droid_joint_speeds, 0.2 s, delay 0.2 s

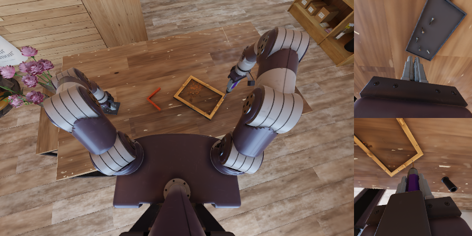R joints 18 30 38 73 1 38 -49, 480 -320 211, 1 1 -100, 50 -86 0, 31. L joints 36 45 58 47 8 32 -126, 408 419 64, 1 -9 -100, 99 13 0, 6. Torso joints 797. Base. Head 0 68. Camera 0 0 888, 37 0 -93, 0 -100 0

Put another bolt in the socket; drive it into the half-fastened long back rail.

[0.00, 0.00, 0.00, 0.00, 0.00, 0.00, 0.00, 1.00, 0.04, 0.23, -0.10, -0.14, -0.04, 0.03, -0.16, 0.91, 0.000, 0.000, 0.000, 0.00, 0.00, 0.00]
